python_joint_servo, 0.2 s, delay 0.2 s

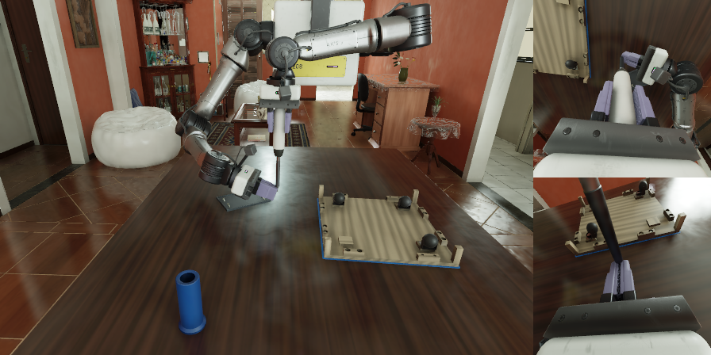R joints 17 35 -31 90 -75 56 -79, 487 -152 82, 16 93 -34, 99 -17 0, 2. L joints 94 -4 -101 80 95 -79 -104, 489 -136 266, 3 -1 -100, -12 -99 1, 30. Torso joints 376. Base. Camera 1295 -159 466, -92 -1 -39, -1 100 1
right.servo_j([0.294, 0.603, -0.548, 1.570, -1.305, 0.982, -1.374])
right.gripper.move(0.002)
left.servo_j([1.645, -0.065, -1.769, 1.392, 1.650, -1.376, -1.817])
left.gripper.move(0.030)
torso.move(0.376)
base.move(0.000, 0.000, 0.000)

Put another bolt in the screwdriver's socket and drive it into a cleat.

right.gripper.move(0.010)
left.servo_j([1.645, -0.066, -1.768, 1.389, 1.654, -1.378, -1.820])
left.gripper.move(0.001)
